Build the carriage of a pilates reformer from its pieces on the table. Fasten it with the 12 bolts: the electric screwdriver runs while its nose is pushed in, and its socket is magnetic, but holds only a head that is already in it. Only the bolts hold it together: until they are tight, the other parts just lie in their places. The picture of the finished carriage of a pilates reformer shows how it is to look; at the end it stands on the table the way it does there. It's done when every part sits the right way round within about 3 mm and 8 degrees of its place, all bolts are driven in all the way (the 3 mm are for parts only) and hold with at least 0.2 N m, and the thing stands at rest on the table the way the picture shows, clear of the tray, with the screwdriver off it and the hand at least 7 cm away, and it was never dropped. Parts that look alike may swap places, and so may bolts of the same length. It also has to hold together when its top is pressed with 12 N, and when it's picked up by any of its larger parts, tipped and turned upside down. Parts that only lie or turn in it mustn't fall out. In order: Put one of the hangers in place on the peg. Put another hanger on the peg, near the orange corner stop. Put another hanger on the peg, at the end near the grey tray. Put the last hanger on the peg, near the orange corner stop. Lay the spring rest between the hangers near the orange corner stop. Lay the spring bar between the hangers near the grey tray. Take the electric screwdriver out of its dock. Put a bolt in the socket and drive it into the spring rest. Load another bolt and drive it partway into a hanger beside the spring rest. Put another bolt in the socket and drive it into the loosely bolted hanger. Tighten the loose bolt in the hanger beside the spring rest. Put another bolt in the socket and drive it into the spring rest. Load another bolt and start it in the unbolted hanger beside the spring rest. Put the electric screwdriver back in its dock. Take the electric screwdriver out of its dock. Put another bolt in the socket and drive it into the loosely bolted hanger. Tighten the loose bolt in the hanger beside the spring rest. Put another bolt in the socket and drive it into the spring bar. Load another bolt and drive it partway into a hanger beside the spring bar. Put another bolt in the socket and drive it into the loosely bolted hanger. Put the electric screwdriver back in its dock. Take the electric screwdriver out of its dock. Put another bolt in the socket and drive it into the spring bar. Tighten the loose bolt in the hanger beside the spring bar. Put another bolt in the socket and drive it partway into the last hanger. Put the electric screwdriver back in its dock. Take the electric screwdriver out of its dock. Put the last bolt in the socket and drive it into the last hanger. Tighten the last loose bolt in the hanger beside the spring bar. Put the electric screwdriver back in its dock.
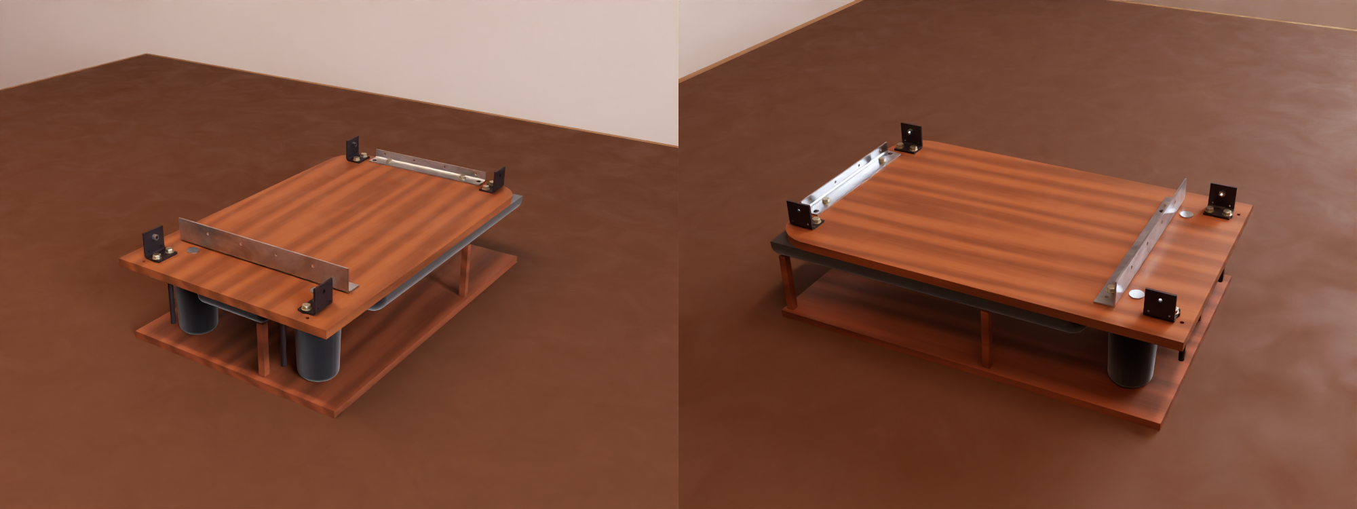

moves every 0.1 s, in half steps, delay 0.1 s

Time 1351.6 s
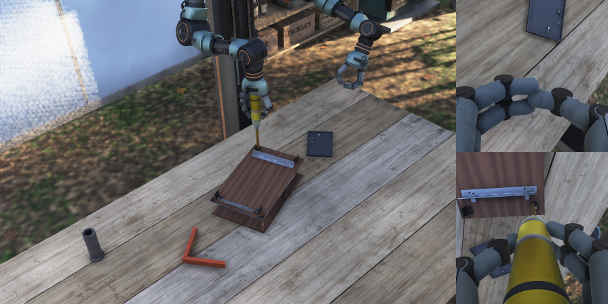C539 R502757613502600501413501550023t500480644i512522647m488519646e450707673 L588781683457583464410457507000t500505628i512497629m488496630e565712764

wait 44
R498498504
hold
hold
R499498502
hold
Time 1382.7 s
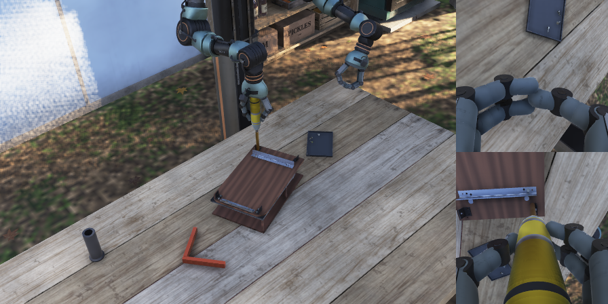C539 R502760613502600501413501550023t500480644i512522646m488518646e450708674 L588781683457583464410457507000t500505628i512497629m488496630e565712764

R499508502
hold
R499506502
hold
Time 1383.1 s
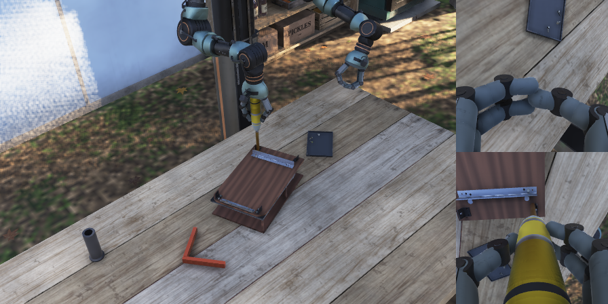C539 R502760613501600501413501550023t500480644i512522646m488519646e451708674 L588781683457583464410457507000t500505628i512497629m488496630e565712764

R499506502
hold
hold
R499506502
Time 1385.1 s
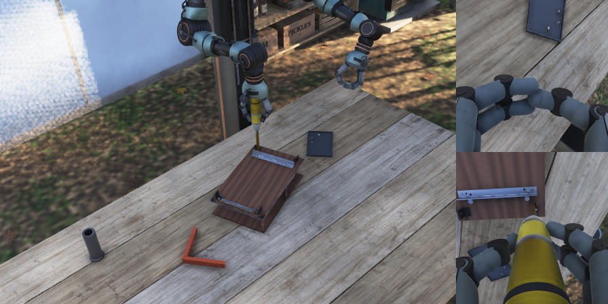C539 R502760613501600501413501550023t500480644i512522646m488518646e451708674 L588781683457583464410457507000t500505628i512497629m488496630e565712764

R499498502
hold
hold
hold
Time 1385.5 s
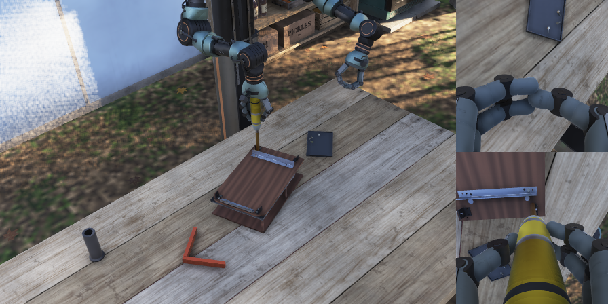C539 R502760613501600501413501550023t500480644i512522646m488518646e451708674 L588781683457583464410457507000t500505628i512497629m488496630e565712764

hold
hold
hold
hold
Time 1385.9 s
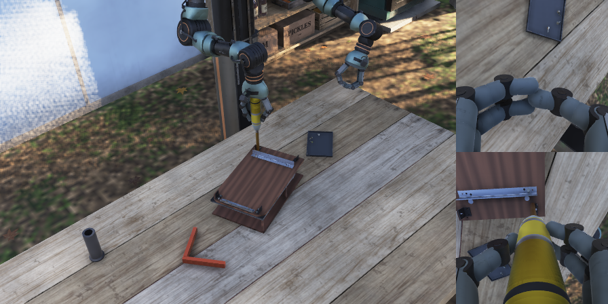C539 R502760613501600501413501550023t500480644i512522646m488518646e450708674 L588781683457583464410457507000t500505628i512497629m488496630e565712764

hold
hold
hold
hold
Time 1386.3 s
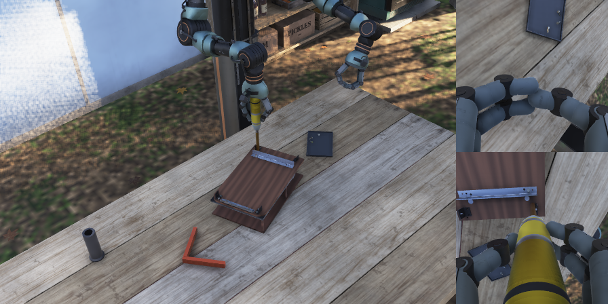C539 R502760613501600501413501550023t500480644i512522646m488518646e450708674 L588781683457583464410457507000t500505628i512497629m488496630e565712764

hold
hold
hold
hold
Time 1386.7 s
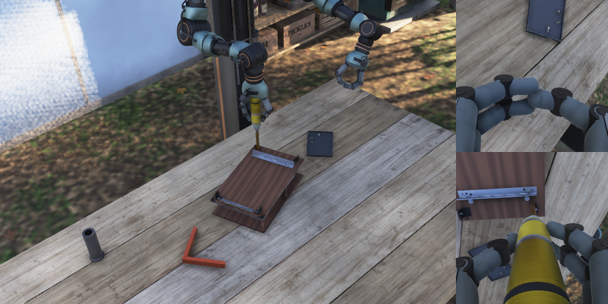C539 R502760613501600501413501550023t500480644i512522646m488518646e450708674 L588781683457583464410457507000t500505628i512497629m488496630e565712764

hold
hold
hold
hold
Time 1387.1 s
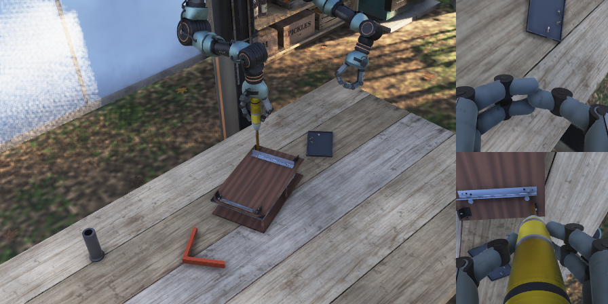C539 R502760613501600501413501550023t500480644i512522646m488518646e450708674 L588781683457583464410457507000t500505628i512497629m488496630e565712764

hold
hold
hold
hold
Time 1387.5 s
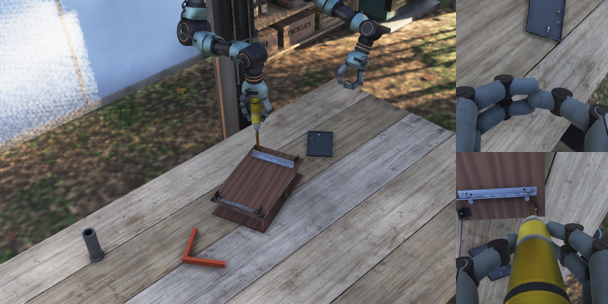C539 R502760613501600501413501550023t500480644i512522646m488518646e450708674 L588781683457583464410457507000t500505628i512497629m488496630e565712764

hold
hold
hold
hold
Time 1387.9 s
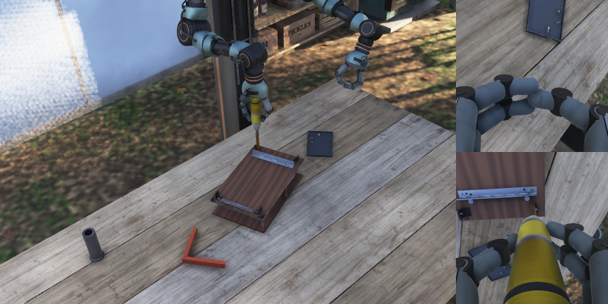C539 R502760613501600501413501550023t500480644i512522646m488518646e450708674 L588781683457583464410457507000t500505628i512497629m488496630e565712764

hold
hold
hold
hold
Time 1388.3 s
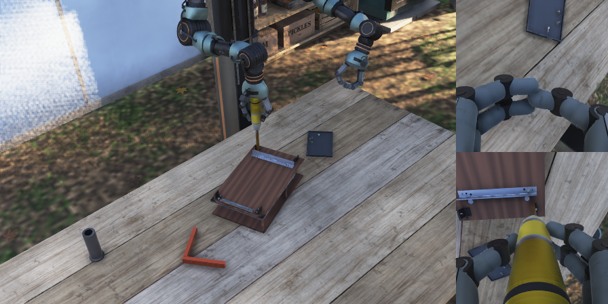C539 R502760613501600501413501550023t500480644i512522646m488518646e450708674 L588781683457583464410457507000t500505628i512497629m488496630e565712764

hold
hold
hold
hold
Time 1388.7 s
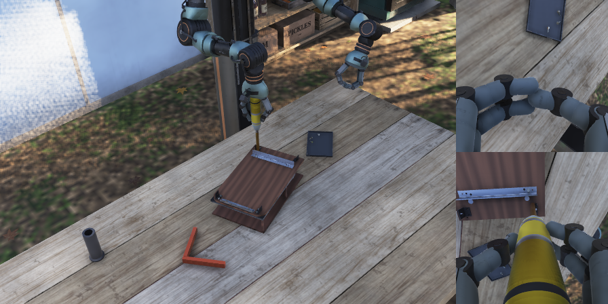C539 R502760613501600501413501550023t500480644i512522646m488518646e450708674 L588781683457583464410457507000t500505628i512497629m488496630e565712764

hold
hold
R499496502
R499488502
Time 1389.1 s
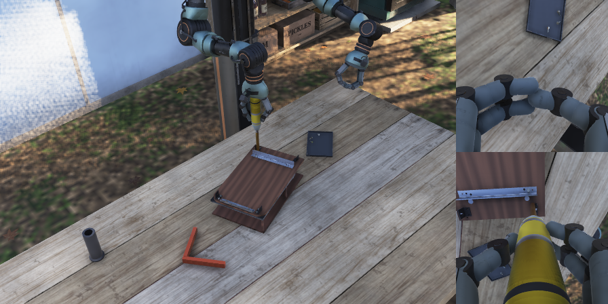C539 R502760613501600501413501550023t500480644i512522647m488518646e450708674 L588781683457583464410457507000t500505628i512497629m488496630e565712764

R499480502
R498472504
R498466504
R498452504
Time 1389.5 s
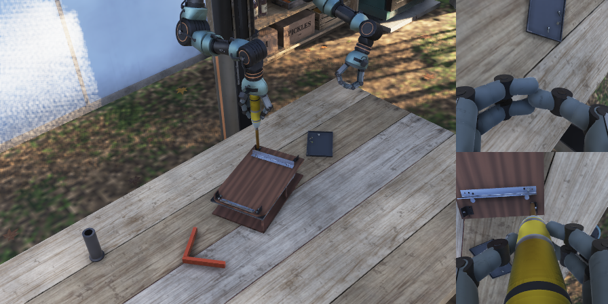C539 R502755613502600501413501550023t500480644i512522647m488518646e449707673 L588781683457583464410457507000t500505628i512497629m488496630e565712764

R486444497
R462450482500502500500
R438460468500506500500
R418468458500508500500
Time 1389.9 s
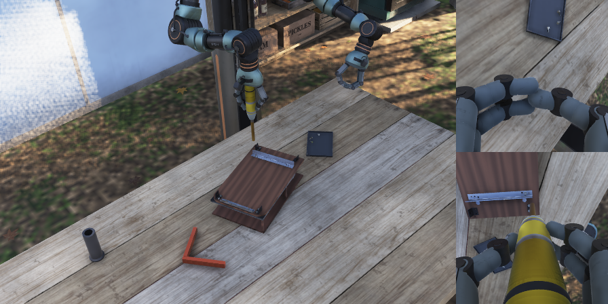C539 R494745609501600501415501552023t500480644i512522647m488518646e439701666 L588781683457583464410457507000t500505628i512497629m488496630e565712764

R410478452502508501500
R408480451500508500500
R407482453500508500500
R407484453500508500500
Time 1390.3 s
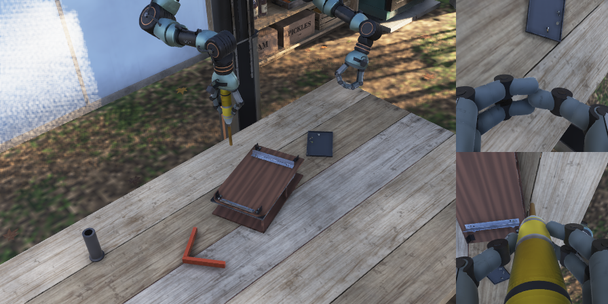C539 R474742598502600502418500557023t500480644i512522647m488518646e419683657 L588781683457583464410457507000t500505628i512497629m488496630e565712764

R408486451499508502500
R410488452499506502500
R408488451500508500500
R404488450500508500500
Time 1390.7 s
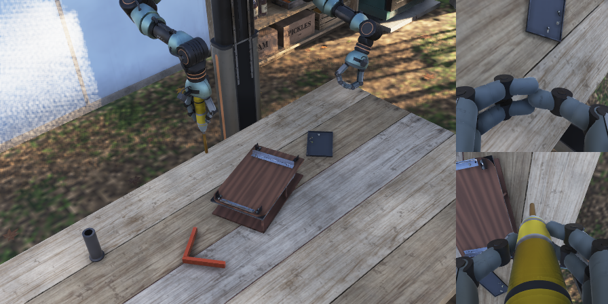C539 R453740587501600502422500562023t500480644i512522647m488518646e410667652 L588781683457583464410457507000t500505628i512497629m488496630e565712764

R410490452499508502500
R412494455499508502500
R426498463497506501500
R446502473497504501500
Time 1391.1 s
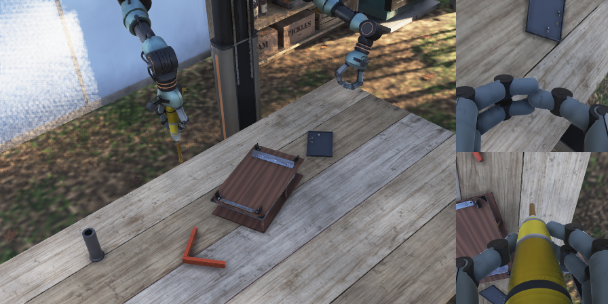C539 R434740576501600502425500566023t500480644i512522647m488518646e409662649 L588781683457583464410457507000t500505628i512497629m488496630e565712764

R469502487499502502500
R490498498
hold
hold
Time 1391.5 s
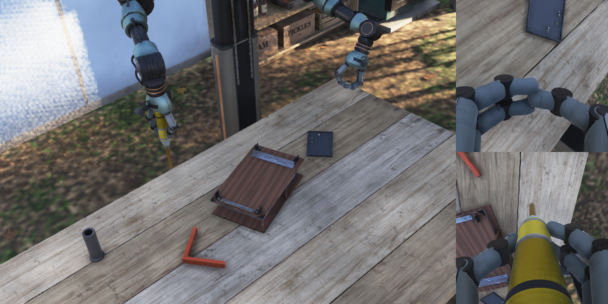C539 R430741574501600502426500567023t500480644i512522647m488518646e411664649 L588781683457583464410457507000t500505628i512497629m488496630e565712764

hold
hold
hold
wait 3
B501494500
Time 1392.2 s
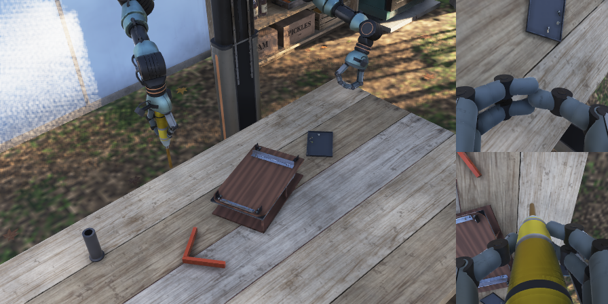C539 R430741574501600501426500567023t500480644i512522647m488518646e411664649 L588781683457583464410457507000t500505628i512497629m488496630e565712764

B502484500
B502472500
B503462500
B505454501
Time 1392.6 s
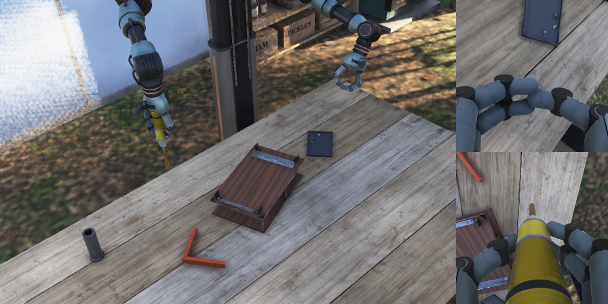C539 R425740569500600501426499567023t500480644i512522647m488518646e403664641 L583781678457583464410456507000t500505628i512497629m488496630e557712756

B506446501
B506441500
B506437500
B506436500
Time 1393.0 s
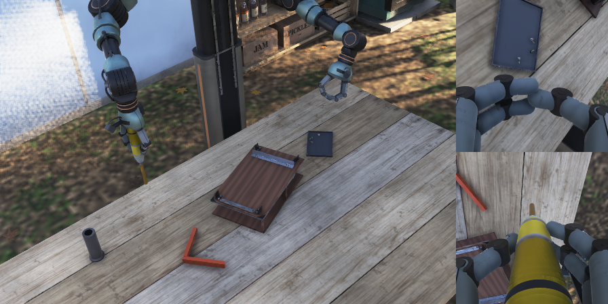C539 R407741551501600501426500567023t500480644i512522647m488518646e385664623 L564781659457583464410457507000t500505628i512497629m488496630e539712738

B506435500
B506436501
B506442501
B505447500
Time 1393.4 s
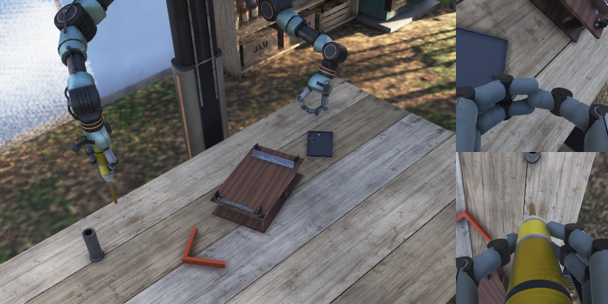C539 R386741530501600502425500567023t500480644i512522647m488518646e365664603 L544781640458583464410457507000t500505628i512497629m488496630e519712719

B505452500
B504460500
B503471500
B502482500
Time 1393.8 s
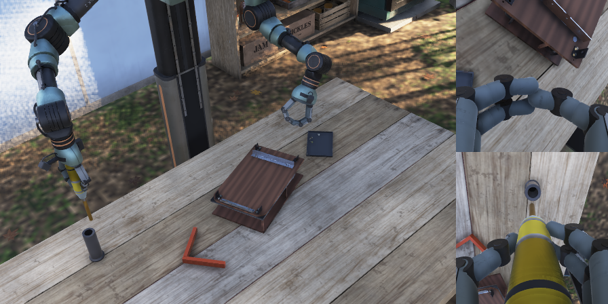C539 R373741517501600502425500567023t500480644i512522647m488518646e352664591 L530781626457583464410457507000t500505628i512497629m488496630e507712706

B501492500
hold
hold
hold
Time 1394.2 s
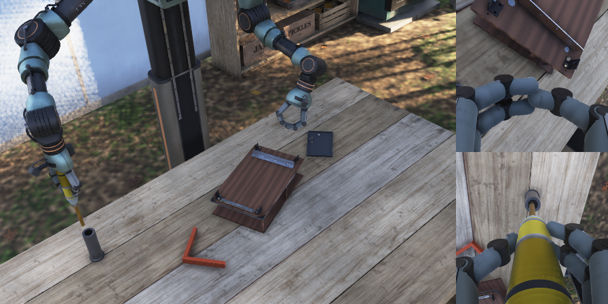C539 R371741515501600501425500567023t500480644i512522647m488518646e350664589 L528781624457583464410457507000t500505628i512497629m488496630e505712705

hold
hold
hold
hold
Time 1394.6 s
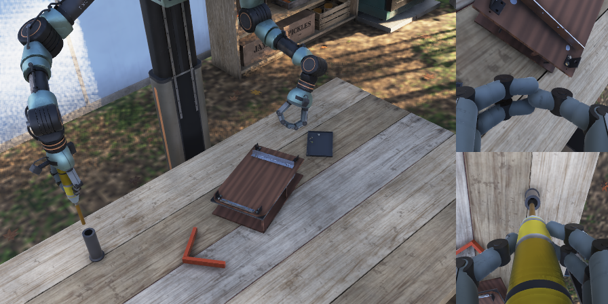C539 R370741514501600501426500567023t500480644i512522647m488518646e351664589 L528781624457583464410457507000t500505628i512497629m488496630e505712705

hold
hold
hold
L499498502
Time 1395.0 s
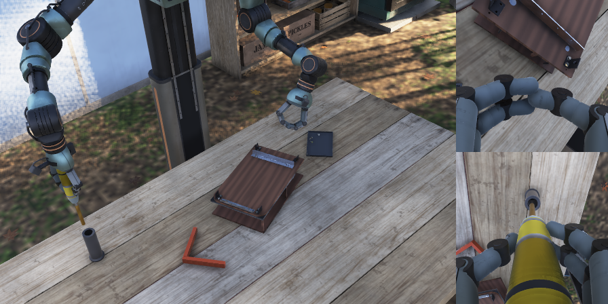C539 R371741515501600501425500567023t500480644i512522647m488518646e351664589 L528781624457583464410457507000t500505628i512497629m488496630e505712705

hold
hold
hold
hold
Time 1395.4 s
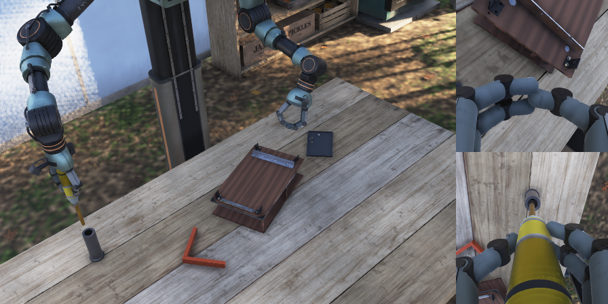C539 R370741514501600501426500567023t500480644i512522647m488518646e351664589 L528781624457583464410457507000t500505628i512497629m488496630e505712705

hold
hold
hold
hold
Rt500524489
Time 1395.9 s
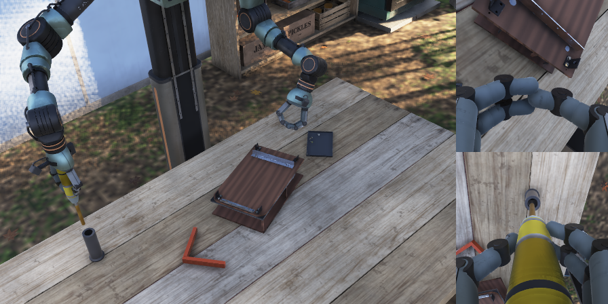C539 R370741515501600501425500567023t500480644i512522647m488518646e351664589 L528781624457583464410457507000t500505628i512497629m488496630e505712705

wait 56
Ri500478491
hold
hold
hold
hold
hold
hold
hold
R501502507
R503516508
R505526509
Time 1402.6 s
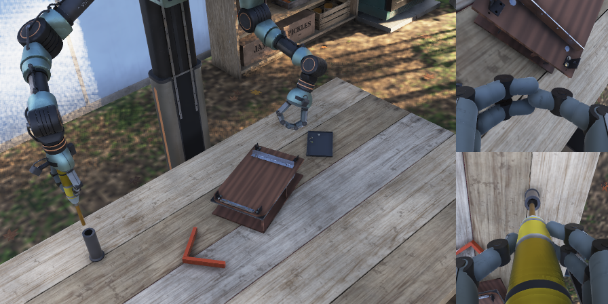C539 R371743515501600501425500567023t500480644i512522647m488518646e351666590 L528781624457583464410457507000t500505628i512497629m488496630e505712705

R507530509499502502500
R506536507
R504544506
R504548506
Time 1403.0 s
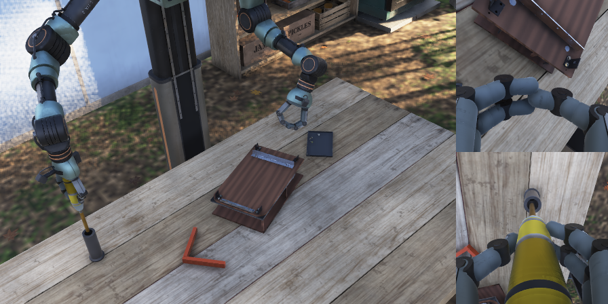C539 R372752516500600501426499567023t500480644i512522647m488518646e356673591 L528781624457583464410457507000t500505628i512497629m488496630e505712705

R500552504
R498552504
R500548504
R500536504
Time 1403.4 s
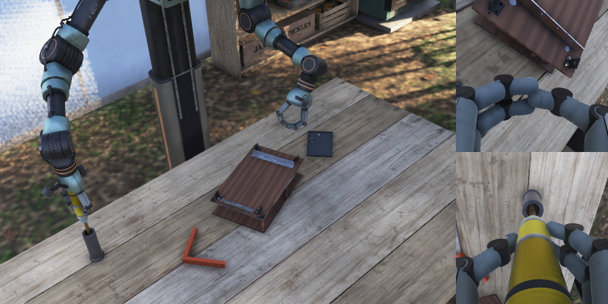C539 R372765516500600502426499567023t500480644i512522647m488518646e363681590 L528781624457583464410457507000t500505628i512497629m488496630e505712705

R500528504
R500524504
R500524504
R500522504
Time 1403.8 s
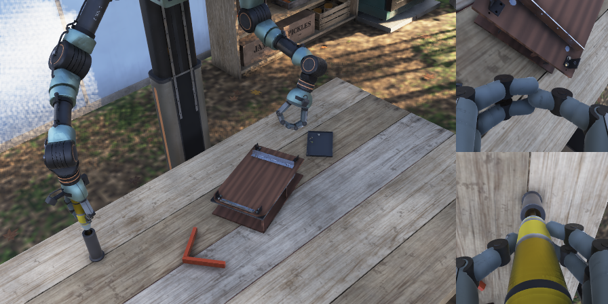C539 R372772516500600501426499567023t500480644i512522647m488518646e368684590 L528781624457583464410457507000t500505628i512497629m488496630e505712705

R499518502
R499510502
hold
R501496503
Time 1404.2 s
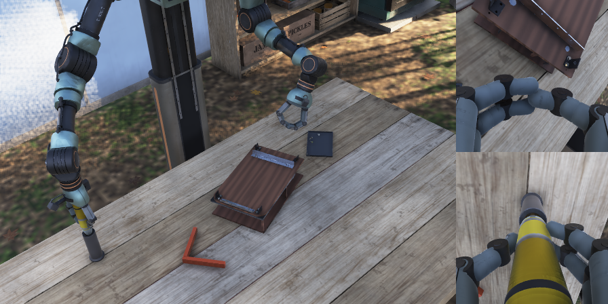C539 R372775516500600501426499567023t500480644i512522647m488518646e371685589 L528781624457583464410457507000t500505628i512497629m488496630e505712705

hold
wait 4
R500496504i500479492
R500498504
R500502504
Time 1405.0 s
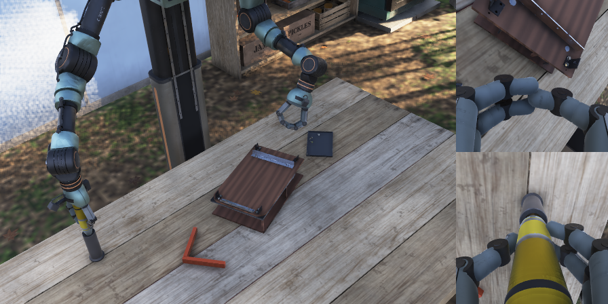C539 R372776516500600501426499567023t500480644i512522647m488518646e372685589 L528781624457583464410457507000t500505628i512497629m488496630e505712705

R501502503
R501502503
R500502504
R500500504
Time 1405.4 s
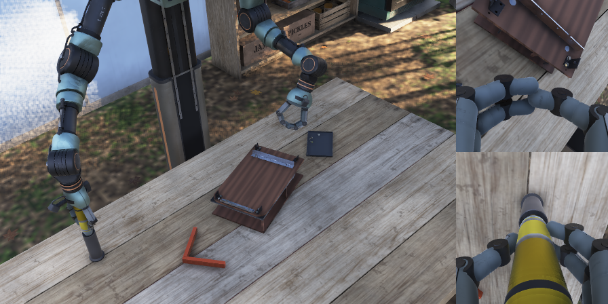C539 R372777516500600501426499567023t500480644i512522647m488518646e373685588 L528781624457583464410457507000t500505628i512497629m488496630e505712705

R500494504
hold
hold
R501494503
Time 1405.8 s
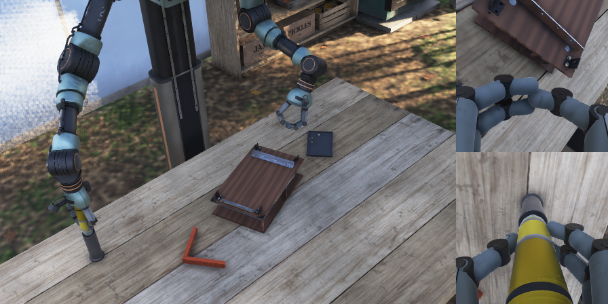C539 R372777516500600501426499567023t500480644i512522647m488518646e373685588 L528781624457583464410457507000t500505628i512497629m488496630e505712705

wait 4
R501496503t500519492i500484494m500485494
Rt500507498i500494499m500495499
Rt500499500i500501500m500501500
Rt500498500i500502500m500502500
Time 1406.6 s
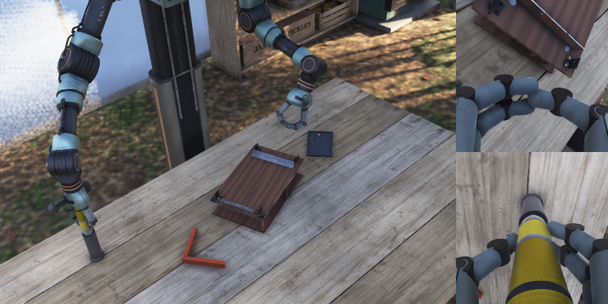C539 R372777516500600501426499567026t500479645i512523647m488520647e373685588 L528781624457583464410457507000t500505628i512497629m488496630e505712705

Rt500497500i500503500m500503500
Rt500496500i500503500m500504500
Rt500489500i500510499m500513499
Ri500508500m500512500
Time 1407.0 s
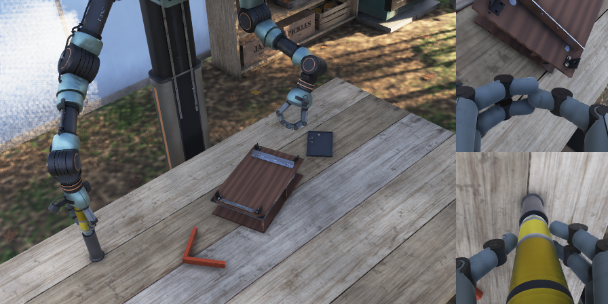C539 R372777516500600501426499567037t500473645i512528647m488526647e373685588 L528781624457583464410457507000t500505628i512497629m488496630e505712705

Rt500493501i500505500m500508500
Ri500501500m500502500
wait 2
R498496504
R497492503498500499500
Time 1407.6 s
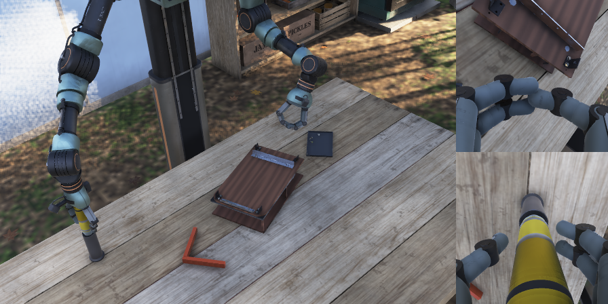C539 R372777516500600501426499567050t500466646i512533647m488533646e373685588 L528781624457583464410457507000t500505628i512497629m488496630e505712705

R495488502496500498500
R497490503
hold
hold
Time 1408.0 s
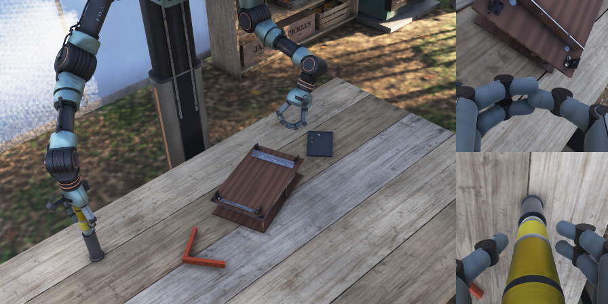C539 R371776516501600500426501567050t500466646i512533647m488533646e371685589 L528781624457583464410457507000t500505628i512497629m488496630e505712705

hold
hold
hold
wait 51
R498500504
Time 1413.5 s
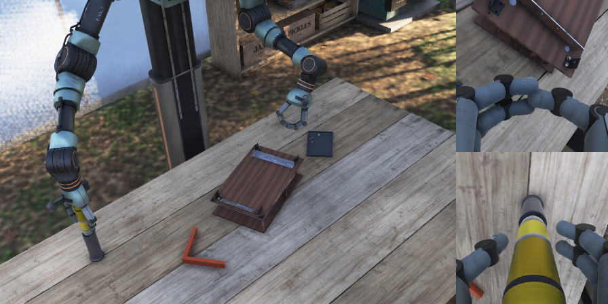C539 R371776516501600500426501567050t500466646i512533647m488533646e371685589 L528781624457583464410457507000t500505628i512497629m488496630e505712705

R498504504499500502500
R498506504
R501504503t500503500i500497500m500498500
R501502503t500505500i500495500m500495500
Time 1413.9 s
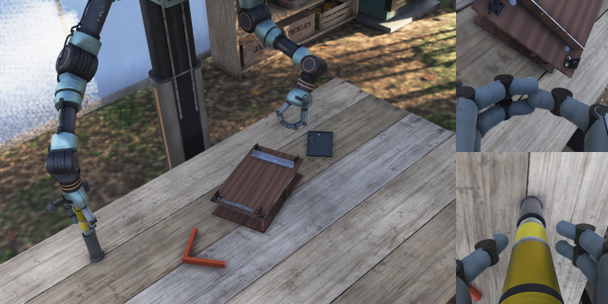C539 R371777516500600500426500567049t500467646i512533647m488533646e372685588 L528781624457583464410457507000t500505628i512497629m488496630e505712705

Rt500506500i500495500
Rt500506500i500495500m500495500
Rt500506500i500495500m500495500
Rt500506500i500495500m500495500
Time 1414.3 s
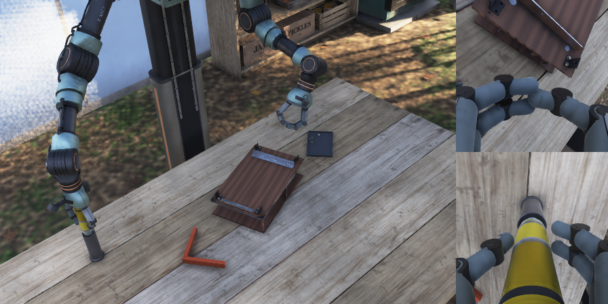C539 R371778516500600499426500567035t500474646i512526647m488527646e372685588 L528781624457583464410457507000t500505628i512497629m488496630e505712705

Rt500506500i500495500m500495500
Rt500501500i500495500m500495500
Ri500495500m500495500
Ri500495500m500495500
